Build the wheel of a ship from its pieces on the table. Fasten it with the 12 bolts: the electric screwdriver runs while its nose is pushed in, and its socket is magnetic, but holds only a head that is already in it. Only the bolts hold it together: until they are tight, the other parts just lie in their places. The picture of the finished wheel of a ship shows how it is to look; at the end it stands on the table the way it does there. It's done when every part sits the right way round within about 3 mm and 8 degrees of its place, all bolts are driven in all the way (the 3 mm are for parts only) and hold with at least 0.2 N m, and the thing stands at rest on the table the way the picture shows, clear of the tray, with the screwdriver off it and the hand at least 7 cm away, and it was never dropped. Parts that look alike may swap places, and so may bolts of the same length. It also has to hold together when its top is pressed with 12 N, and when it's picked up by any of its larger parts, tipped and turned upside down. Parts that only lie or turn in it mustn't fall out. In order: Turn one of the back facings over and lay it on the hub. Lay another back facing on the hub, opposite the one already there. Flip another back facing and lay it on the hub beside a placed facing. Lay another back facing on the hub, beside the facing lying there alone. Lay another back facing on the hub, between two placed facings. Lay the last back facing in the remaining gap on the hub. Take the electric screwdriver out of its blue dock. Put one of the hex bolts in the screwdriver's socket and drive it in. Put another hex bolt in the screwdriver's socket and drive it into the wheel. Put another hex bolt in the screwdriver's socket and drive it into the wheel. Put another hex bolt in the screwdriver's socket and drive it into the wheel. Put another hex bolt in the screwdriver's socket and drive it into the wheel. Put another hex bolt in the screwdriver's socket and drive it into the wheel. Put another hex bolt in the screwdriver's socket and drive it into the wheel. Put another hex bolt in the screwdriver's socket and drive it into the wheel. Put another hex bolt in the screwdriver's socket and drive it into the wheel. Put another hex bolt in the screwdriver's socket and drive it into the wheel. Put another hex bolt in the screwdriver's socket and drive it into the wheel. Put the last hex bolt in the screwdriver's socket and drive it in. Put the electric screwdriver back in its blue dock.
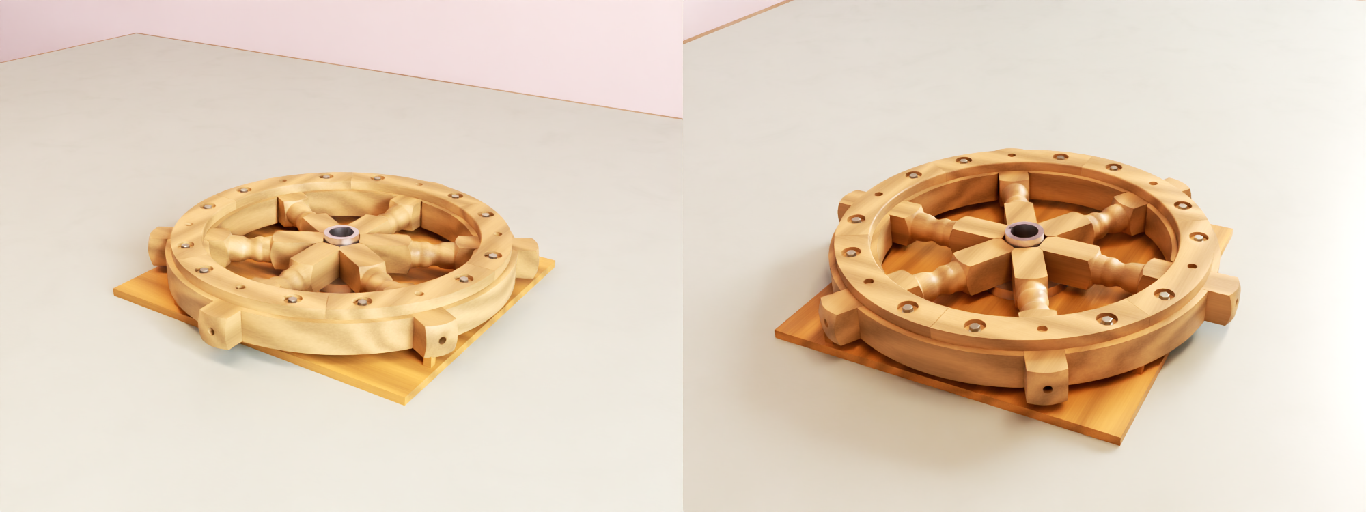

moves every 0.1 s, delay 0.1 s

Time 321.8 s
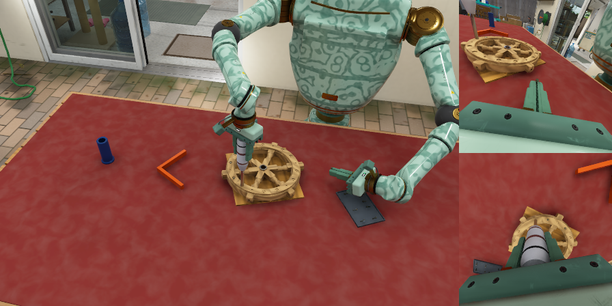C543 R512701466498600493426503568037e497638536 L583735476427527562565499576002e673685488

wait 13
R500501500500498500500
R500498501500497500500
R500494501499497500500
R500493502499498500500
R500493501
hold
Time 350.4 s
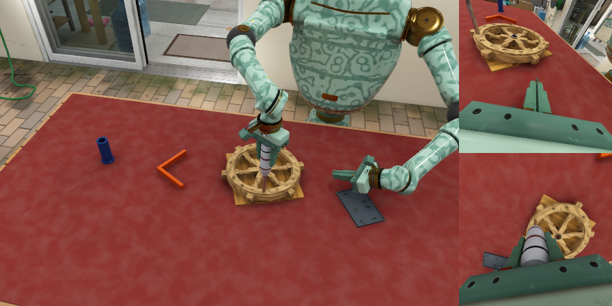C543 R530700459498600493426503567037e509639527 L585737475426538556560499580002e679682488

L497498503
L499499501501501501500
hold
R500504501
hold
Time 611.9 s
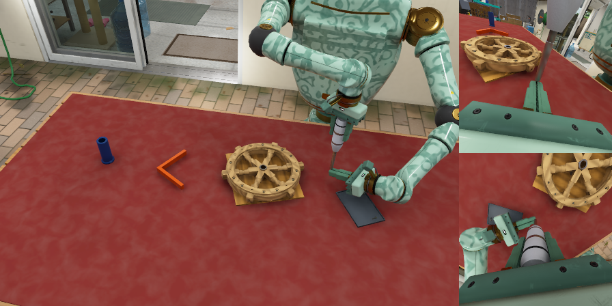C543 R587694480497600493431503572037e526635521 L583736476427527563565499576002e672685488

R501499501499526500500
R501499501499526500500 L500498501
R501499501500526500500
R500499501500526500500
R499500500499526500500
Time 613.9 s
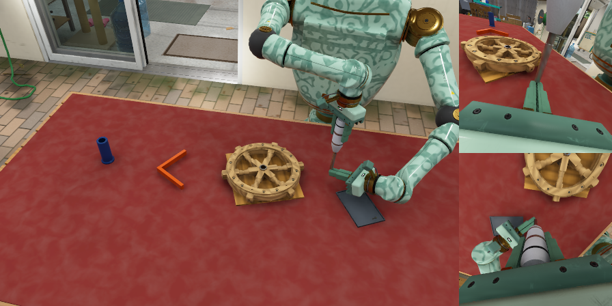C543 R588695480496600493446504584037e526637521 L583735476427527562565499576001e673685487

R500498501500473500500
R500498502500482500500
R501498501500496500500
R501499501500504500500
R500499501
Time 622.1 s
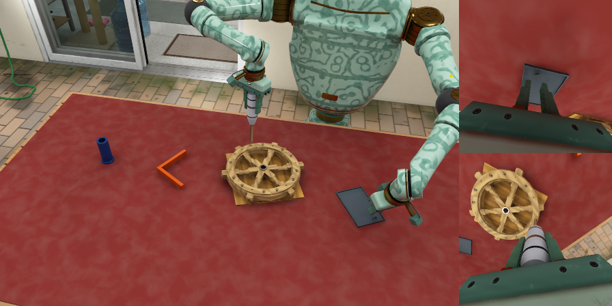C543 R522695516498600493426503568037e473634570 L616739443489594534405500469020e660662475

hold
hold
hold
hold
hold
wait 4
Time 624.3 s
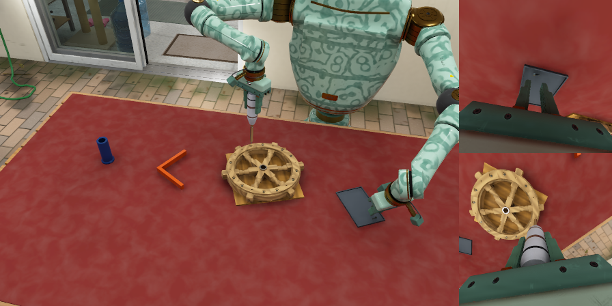C543 R522695516498600493426503568037e473634570 L616739443488594533405499468020e661662475

hold
hold
hold
hold
hold
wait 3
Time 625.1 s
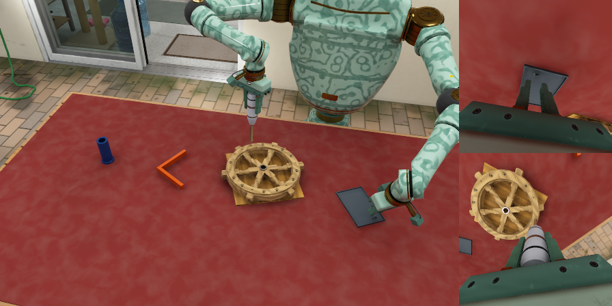C543 R522695516498600493426503568037e473634570 L616739443488594533405499468020e661662475

hold
R500499500 L501500500
R500501500 L501502500
R500503500 L501505501
R500504500 L501508501499499499500
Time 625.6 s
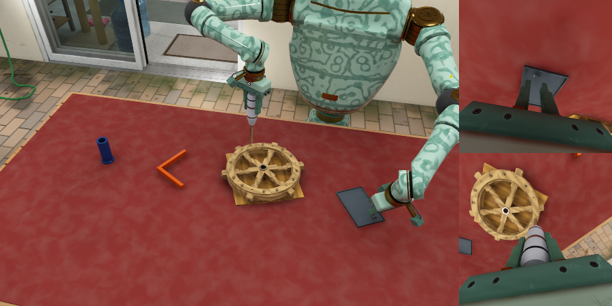C543 R521695516498600493427503568037e473634570 L616740443488594533405499469020e661663475

R500504500 L501508500
R500503500 L500507500
R500502500 L500506500
R501501501 L500505500
L500503500
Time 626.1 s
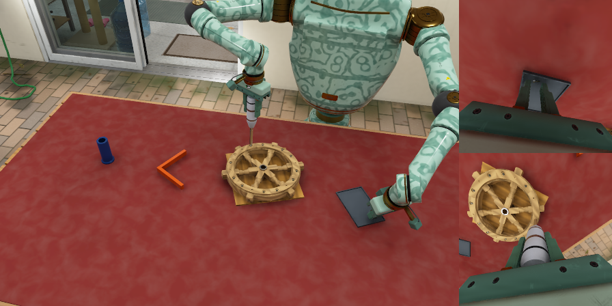C543 R521698515498600493427503568037e473636570 L617744442489594533405500468020e659665476

R500499502 L500502500
R499498502
R498498500
R499498499 L501500501500500500491
R502499498
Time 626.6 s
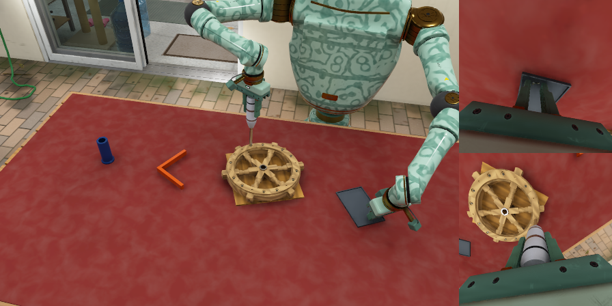C543 R521698515499600493426504568037e473636570 L616745442489594533405500468017e658665476

R504499500 L500499500500500500497
R504499502 L500500500
R501498504
R498498503
R497499501
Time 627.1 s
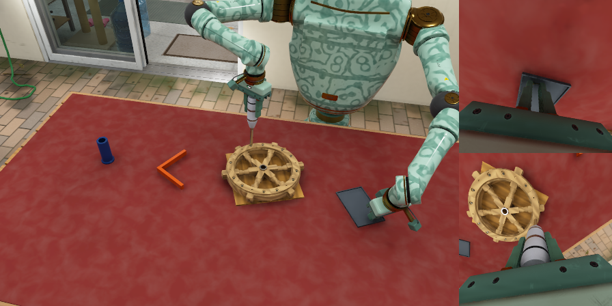C543 R522698516498600492426503568037e473636569 L616745442489594533405500468013e658666476

R498499498
R500499497
R502499499
R502499501
R501499502
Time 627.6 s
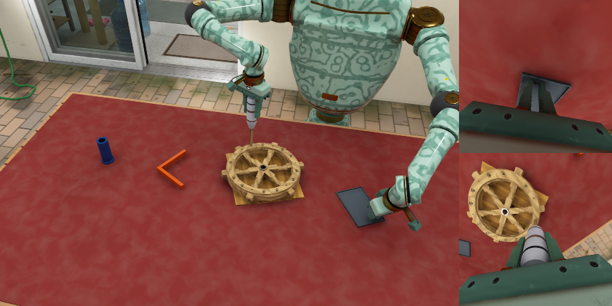C543 R521698515498600493427503568037e473636569 L616745442489594533405500468013e658666476

hold
hold
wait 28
R501500501 L501499501
L501498501
R500501501 L500496501
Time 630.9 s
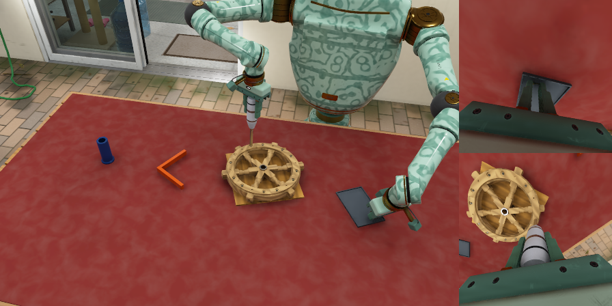C543 R521699515498600493427503568037e473636569 L617745443489594533405500468013e658665476

R500501501 L499494501
R500502500 L499494503
R501502500 L498495505
R500503501 L497497505
R500503501 L497500505
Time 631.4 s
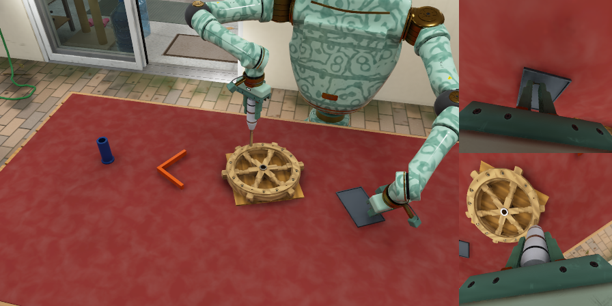C543 R521700515498600493427503568037e473637569 L616742444489594532405500468013e660664476

L497503505
R500502500 L498505504
L499505502
R500503501 L500503501
L500501500
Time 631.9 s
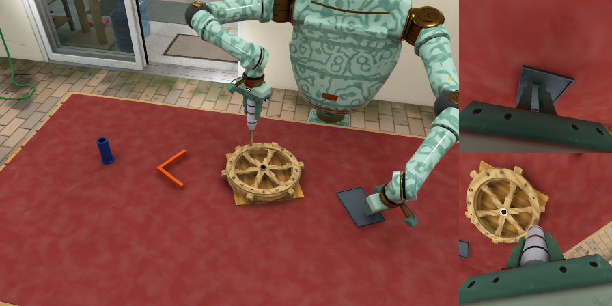C543 R521700515498600493427503568037e473637569 L615745446489594533405500468013e661665476

L500500500500500500515
L500500500500500500507
hold
hold
hold
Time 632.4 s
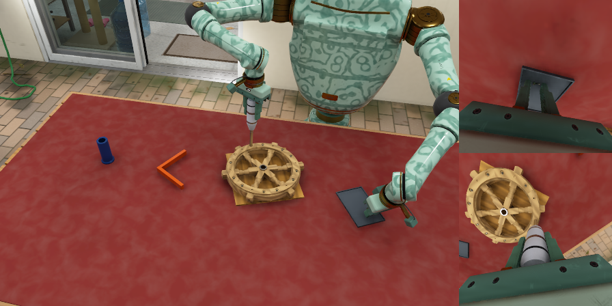C543 R521701515498600493426504568037e473637569 L615745445489594533405500468020e660666476

R500503501
hold
L500498500
L500497501
L500495501
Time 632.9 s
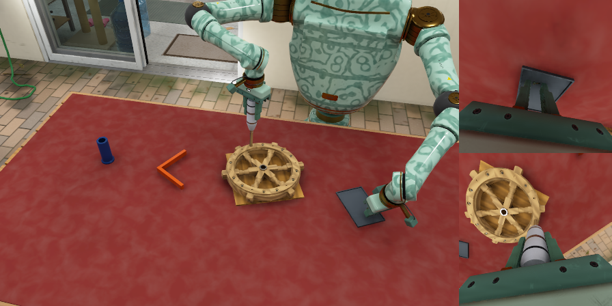C543 R521701515498600493426504568037e473637569 L615744445489594533405500468020e660665476

R500503501 L500493500
L500492499500498500500
L499492500500495500492
L499493500498488499500
R500503500 L499494499497479498500
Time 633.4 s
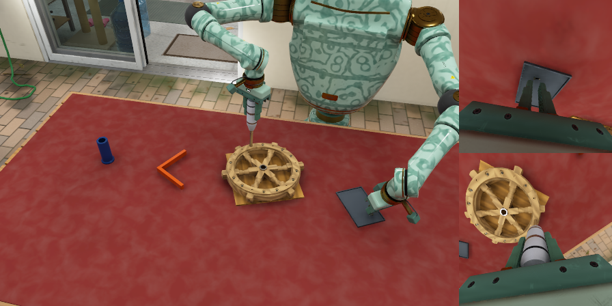C543 R521701515498600493426504568037e473637569 L614741446487594532407500463012e663664476

L498497498496470498500
R500503501 L497499497495462497500
L498499497496458495500
R500503501 L498499497496456494500
L498499497497455494500
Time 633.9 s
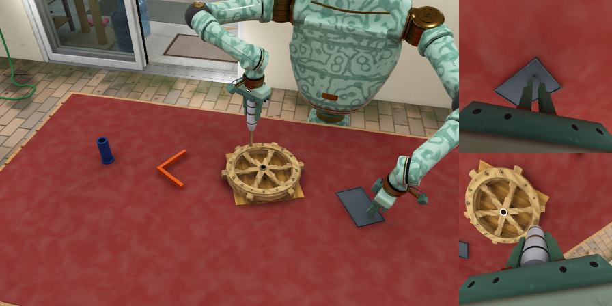C543 R521701515498600493426503568037e473637569 L612740445480597513447501415012e674664478

L499499498498455494500
L499499498499458494500
R500503501 L499500499500463494500
L499500500501471496500
L500499500501480497500
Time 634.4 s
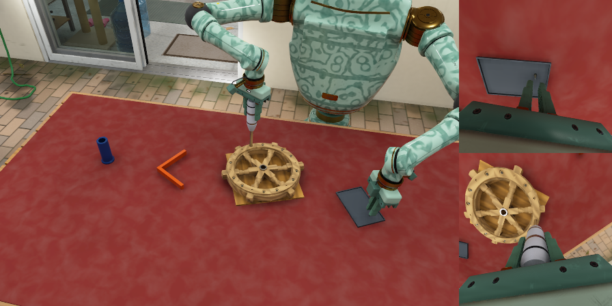C543 R521702515498600493426503567037e473637569 L608740443488599498523500403012e676666479

R500503501 L501499500500489498500
hold
hold
hold
hold
R500503501
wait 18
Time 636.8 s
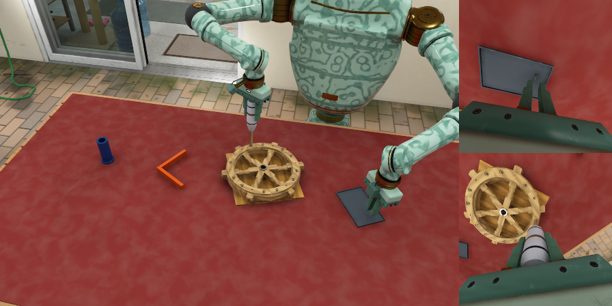C543 R521702515498600493426503568037e473638569 L608740443490599497532500405012e675666479

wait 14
R500502500500499500500 L499501500
R500500500500498500500 L499503500
R500496500500497500500 L499506501
R500492501500497500500 L499509501501500501500
R500493501 L499509501
R500493501 L500507501
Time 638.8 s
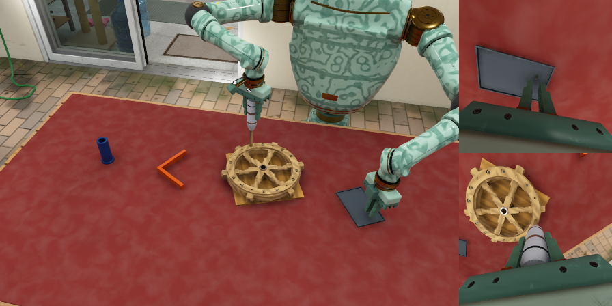C543 R521700515498600493424503565037e473637569 L608743443490599497532500405012e674668479

L501505501
L501504500
L500503500
L500502500
L500501500
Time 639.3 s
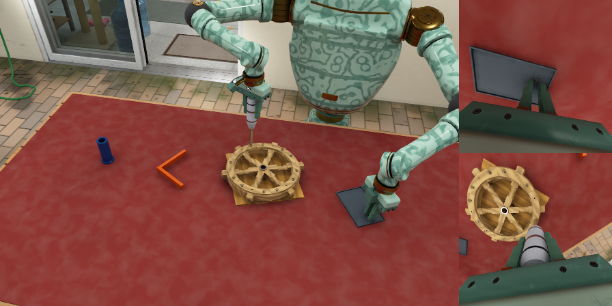C543 R521699515498600493424503565037e473636569 L608746443490599498532501405012e674669479

hold
hold
L500500501500500500488
hold
hold
hold
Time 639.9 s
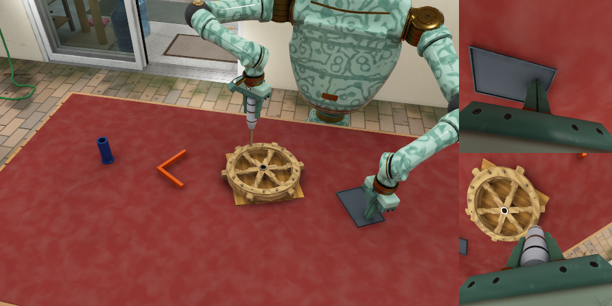C543 R521699515498600493424503565037e473636569 L608746443490599498532501405001e673669480

hold
hold
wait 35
R501496500 L500498500
R501493501 L500496500500501500500
R500491501 L499492499500504500500
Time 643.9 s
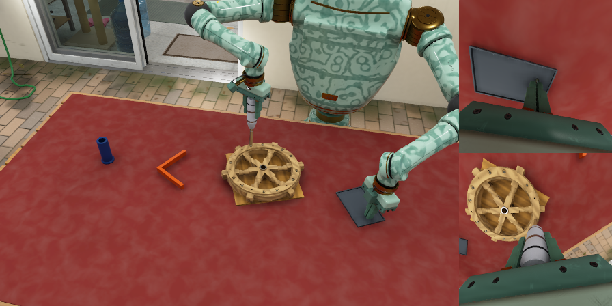C543 R521699515498600493424503565037e473636569 L607746443490599498532501405002e673669479

R500490501 L498489497500508500500
R500490500 L496487491500516499500
R501492500 L494486486500524499500
L491486482500531498500
R500498501 L489486478499537497500
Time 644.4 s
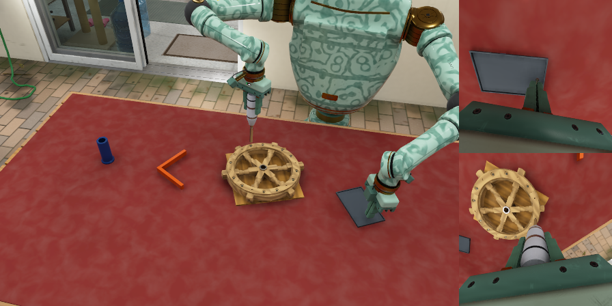C543 R521695515498600493424503565037e473634570 L606740440490600500509501400002e670666477

L488485476498540496500
L489485476498541496500
L489486476497541496500
L489487478495541495500
L488489486493541495500
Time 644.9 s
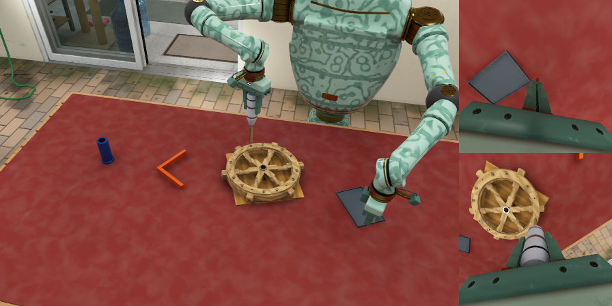C543 R521695515498600493424503565037e473634570 L603733428497600503442501419002e650659475

L487491494492541495500
L486495505491541495500
L485497514490541497500
L485499521489541499500
L485499523488541500500
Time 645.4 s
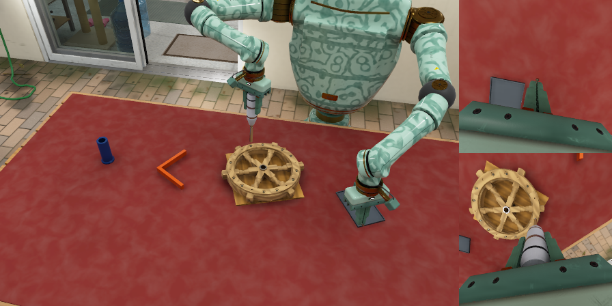C543 R521695515498600493424503565037e473634570 L598730425503599487402500481002e647654474

L485500525487540502500
L487502527487540504500
L490503528487541507500
L493504529487541510500
L495504530488540513500
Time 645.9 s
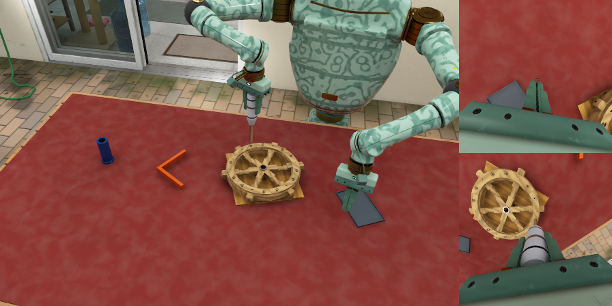C543 R521695515498600493424503565037e473634570 L591731435481593468415501553002e663654473

L495504532489540515500
L495504533491540517500e535507510
L496504532494539518500
L498502525496530516500e514496503
L499500516498520513500e508501503
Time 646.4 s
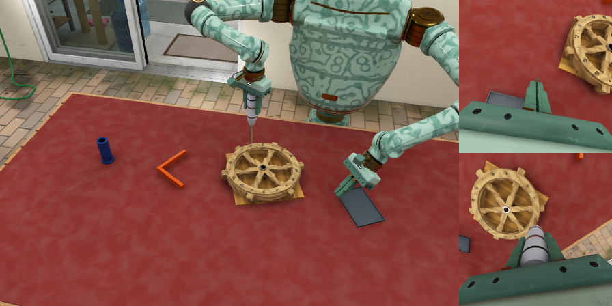C543 R521695515498600493424503565037e473634570 L587734450438576484473499596002e682657477

L499501513500515510500
L499501513500515509500
L499501515499516509500e512537518
L499501520500520512500e507544522
L500501525503526515500e498547524
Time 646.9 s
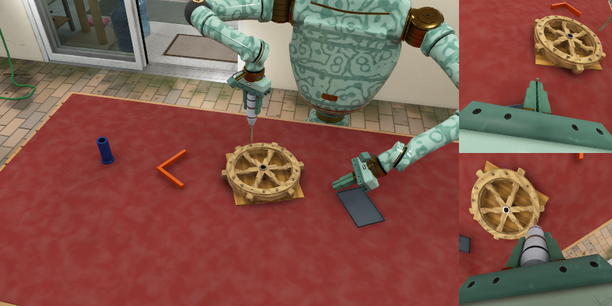C543 R521695515498600493424503565037e473634570 L585735458422563505506499600002e687666482

L501501528504529517500
L502501529506530518500
L502500528508529517500
L502500522507522513500
L501500515505515508500
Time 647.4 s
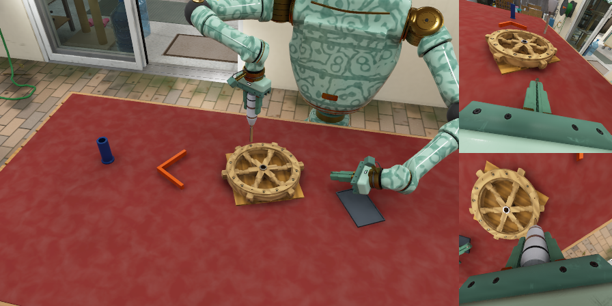C543 R521695515498600493424503565037e473634570 L583735472421536550553499585002e680683489

L501500508503508503500
hold
L500499501500501500500
hold
hold
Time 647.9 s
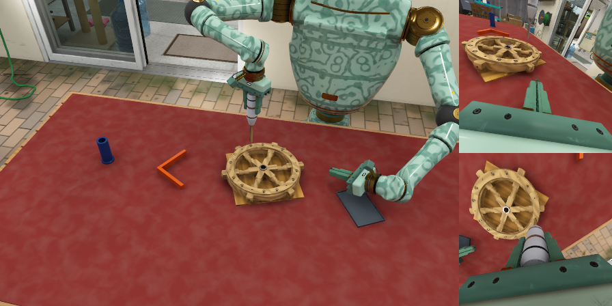C543 R521695515498600493424503565037e473634570 L583735476426527562564499577002e673685488

hold
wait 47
R502498500
R507498497
R514497494
R523496489
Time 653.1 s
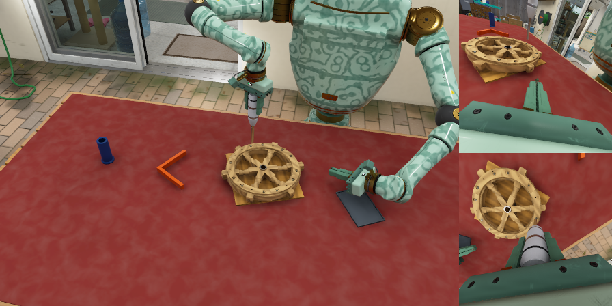C543 R523695514498600493424503565037e474634568 L583735476427527562564499576002e673684488

R531495486
R538495482499501500500
R542495480
R543495479
R543494478500501499500
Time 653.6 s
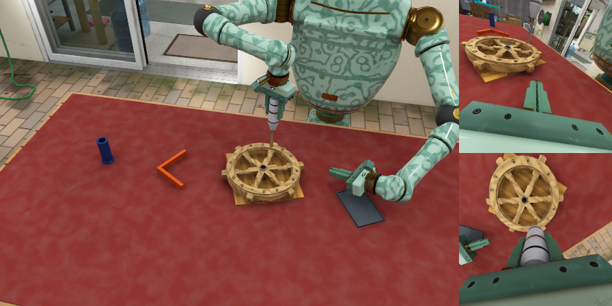C543 R541693505498600493424503565037e482633552 L583735476427527562564499576002e673684488

R544494478
R544495478
R544495478
R544494478499501500500
R545494479
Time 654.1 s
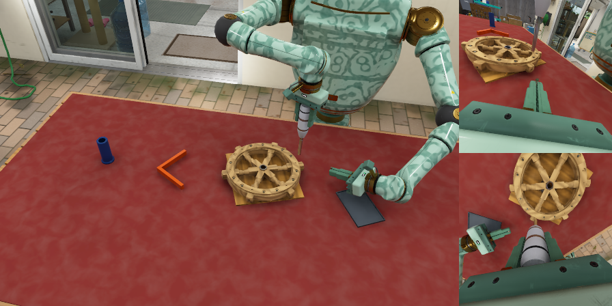C543 R564691493498600494425503566037e500633534 L583735476427527562564499576002e673684488

R543494480e539503479
R537495481499501499500
R529497484 L500500501
R520497489
R512498494499500500500
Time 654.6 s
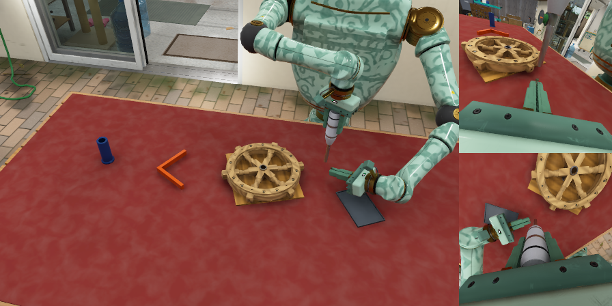C543 R583690483499600493426503567037e520633523 L583735476427527562564499576002e673685488

R505498498
hold
hold
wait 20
R500499500
R501500499
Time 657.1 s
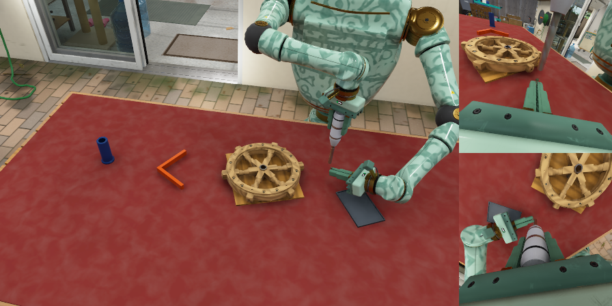C543 R585690482499600493426504567037e523633522 L583735476427527562564499576002e673685488

R503502498
R504503498
R504504497
R503503498
R502502499 L500499500
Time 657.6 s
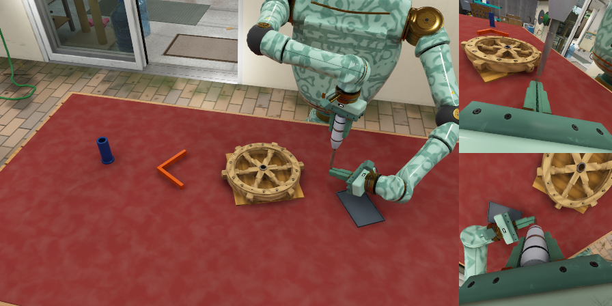C543 R587692481499600493426504567037e525634521 L583735476427527562564499576002e673685488

R501501500
R501501500
R501501501 L500499501
R500500501500504500500
R500500500500514500500
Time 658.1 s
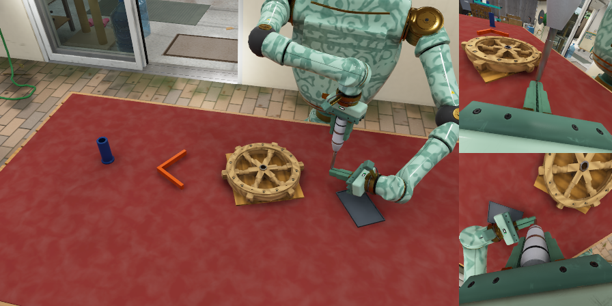C543 R587693480499600493426504567037e526635521 L583735476427527562564499576002e673685488

R500500500500522500500
R501500500500525500500
R501499501499526500500
R501499502499526500500
R500499502499526500500
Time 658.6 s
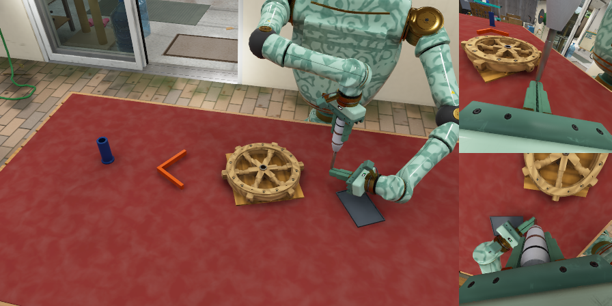C543 R588694479496600494456503590037e526637521 L583735476427527562564499576002e673684488

R499500500500526500500
R499500499500526499500e500510500
R500500499500526500500
R501499500499526500500
R502499502499526500500
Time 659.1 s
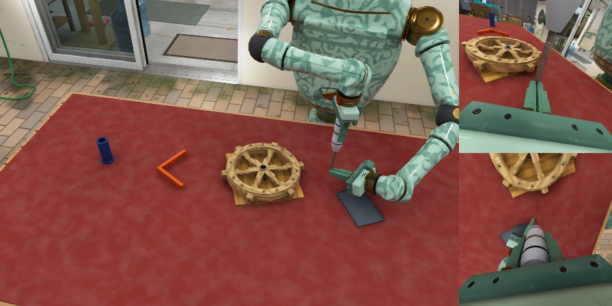C543 R588694478494600497507503600037e526641521 L583735476427527562564499576001e673684488

R501498502499517500500
R500498501500496500500
R499498500500480500500
R499499500500474500500
R500499500500473500500
